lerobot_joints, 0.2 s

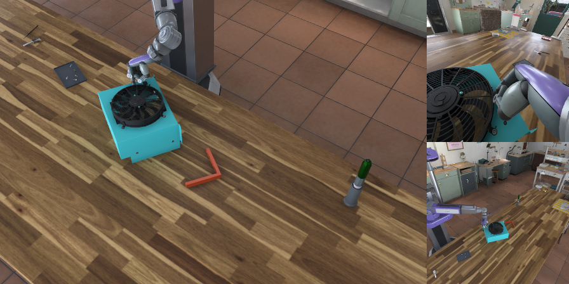R joints -48 84 154 -46 -85 137, 609 399 155, 47 15 -87, 29 -96 -1, 0, tips 21 44 80, 18 50 119, 6 36 86, -9 31 78, -20 32 71. Torso joints 650. Base. Camera 1449 1380 1344, -51 -37 -77, -59 81 0
{"j1.pos": -48.3, "j2.pos": 84.0, "j3.pos": 154.3, "j4.pos": -45.8, "j5.pos": -84.7, "j6.pos": 136.5, "grip.pos": 0, "thumb_x.pos": 21.1, "thumb_y.pos": 44.1, "thumb_z.pos": 80.4, "index_x.pos": 17.8, "index_y.pos": 49.7, "index_z.pos": 119.3, "middle_x.pos": 6.3, "middle_y.pos": 36.3, "middle_z.pos": 86.0, "ring_x.pos": -8.5, "ring_y.pos": 30.9, "ring_z.pos": 77.8, "little_x.pos": -19.7, "little_y.pos": 32.2, "little_z.pos": 70.6, "t1.pos": 650.0, "forward.pos": 0.0, "left.pos": 0.0, "turn_left.pos": 0.0}

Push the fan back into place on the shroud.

{"j1.pos": -48.1, "j2.pos": 84.1, "j3.pos": 154.8, "j4.pos": -45.8, "j5.pos": -84.6, "j6.pos": 136.4, "grip.pos": 0, "thumb_x.pos": 20.7, "thumb_y.pos": 45.4, "thumb_z.pos": 79.6, "index_x.pos": 17.8, "index_y.pos": 49.6, "index_z.pos": 119.5, "middle_x.pos": 6.4, "middle_y.pos": 36.3, "middle_z.pos": 86.8, "ring_x.pos": -8.6, "ring_y.pos": 31.0, "ring_z.pos": 77.4, "little_x.pos": -18.9, "little_y.pos": 32.3, "little_z.pos": 71.1, "t1.pos": 650.0, "forward.pos": 0.0, "left.pos": 0.0, "turn_left.pos": 0.0}
